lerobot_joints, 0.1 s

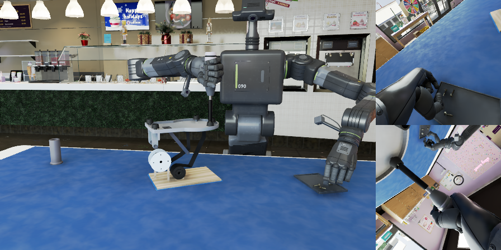R joints 92 54 -84 109 38 -21 -40, 623 -139 345, 100 1 -8, -2 99 -13, 0, tips 36 64 103, 20 35 71, 6 34 71, -9 29 66, -21 28 66. L joints 63 49 -71 83 76 -45 9, 571 223 21, -8 -17 -98, -91 41 0, 3, tips 17 -34 106, 18 -60 108, 7 -43 74, -10 -41 66, -21 -39 60. Torso joints 253. Base. Camera 1491 -43 381, -97 -17 -20, -18 98 -1
{"right_j1.pos": 92.3, "right_j2.pos": 54.2, "right_j3.pos": -83.8, "right_j4.pos": 109.1, "right_j5.pos": 37.5, "right_j6.pos": -21.4, "right_j7.pos": -40.5, "right_grip.pos": 0, "right_thumb_x.pos": 36.1, "right_thumb_y.pos": 63.9, "right_thumb_z.pos": 102.9, "right_index_x.pos": 19.8, "right_index_y.pos": 35.5, "right_index_z.pos": 71.4, "right_middle_x.pos": 5.9, "right_middle_y.pos": 33.9, "right_middle_z.pos": 71.0, "right_ring_x.pos": -8.6, "right_ring_y.pos": 29.5, "right_ring_z.pos": 66.5, "right_little_x.pos": -21.0, "right_little_y.pos": 28.2, "right_little_z.pos": 66.1, "left_j1.pos": 63.3, "left_j2.pos": 48.6, "left_j3.pos": -71.2, "left_j4.pos": 83.1, "left_j5.pos": 76.0, "left_j6.pos": -44.5, "left_j7.pos": 9.2, "left_grip.pos": 3, "left_thumb_x.pos": 17.3, "left_thumb_y.pos": -34.0, "left_thumb_z.pos": 106.2, "left_index_x.pos": 18.3, "left_index_y.pos": -60.4, "left_index_z.pos": 108.3, "left_middle_x.pos": 6.6, "left_middle_y.pos": -43.1, "left_middle_z.pos": 74.0, "left_ring_x.pos": -9.8, "left_ring_y.pos": -40.7, "left_ring_z.pos": 65.9, "left_little_x.pos": -21.3, "left_little_y.pos": -38.7, "left_little_z.pos": 59.8, "t1.pos": 253.2, "forward.pos": 0.0, "left.pos": 0.0, "turn_left.pos": 0.0}

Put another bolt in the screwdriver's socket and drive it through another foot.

{"right_j1.pos": 92.7, "right_j2.pos": 54.2, "right_j3.pos": -84.2, "right_j4.pos": 109.0, "right_j5.pos": 38.3, "right_j6.pos": -21.5, "right_j7.pos": -40.7, "right_grip.pos": 0, "right_thumb_x.pos": 34.3, "right_thumb_y.pos": 65.8, "right_thumb_z.pos": 101.7, "right_index_x.pos": 20.9, "right_index_y.pos": 44.6, "right_index_z.pos": 53.6, "right_middle_x.pos": 4.9, "right_middle_y.pos": 42.9, "right_middle_z.pos": 56.0, "right_ring_x.pos": -10.4, "right_ring_y.pos": 43.4, "right_ring_z.pos": 54.5, "right_little_x.pos": -22.4, "right_little_y.pos": 41.1, "right_little_z.pos": 47.1, "left_j1.pos": 63.3, "left_j2.pos": 48.6, "left_j3.pos": -71.2, "left_j4.pos": 83.1, "left_j5.pos": 76.0, "left_j6.pos": -44.5, "left_j7.pos": 9.2, "left_grip.pos": 3, "left_thumb_x.pos": 17.2, "left_thumb_y.pos": -33.7, "left_thumb_z.pos": 106.2, "left_index_x.pos": 17.9, "left_index_y.pos": -60.8, "left_index_z.pos": 108.2, "left_middle_x.pos": 6.6, "left_middle_y.pos": -43.2, "left_middle_z.pos": 74.1, "left_ring_x.pos": -9.8, "left_ring_y.pos": -40.9, "left_ring_z.pos": 66.0, "left_little_x.pos": -21.1, "left_little_y.pos": -38.7, "left_little_z.pos": 59.8, "t1.pos": 253.3, "forward.pos": 0.0, "left.pos": 0.0, "turn_left.pos": 0.0}
